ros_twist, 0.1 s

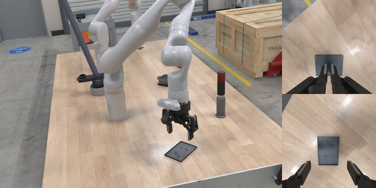R 259 -694 82, 0 0 -100, -62 78 0, 85. L 371 758 31, 0 0 -100, 82 -57 0, 7. Camera -45 -1741 753, 14 90 -41, 98 -20 -9

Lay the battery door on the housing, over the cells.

right_twist: {linear: {x: 0.000, y: 0.000, z: 0.000}, angular: {x: 0.00, y: 0.00, z: 0.00}}
right_gripper: {position: 0.085}
left_twist: {linear: {x: 0.000, y: 0.000, z: 0.020}, angular: {x: 0.00, y: 0.00, z: 0.00}}
left_gripper: {position: 0.004}
